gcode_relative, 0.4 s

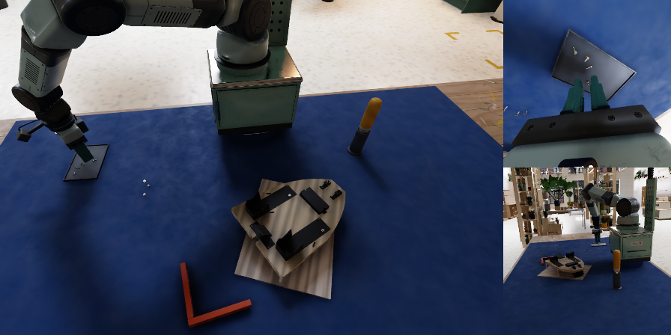R 109 -526 42, -3 3 -100, -80 -60 0, 17. Camera 740 -129 633, -65 12 -75, 16 99 2

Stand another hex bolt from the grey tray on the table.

G91 G1 X0.4 Y0.7 Z-13.3 A0.4 B0.3 C-0.5 S11.2
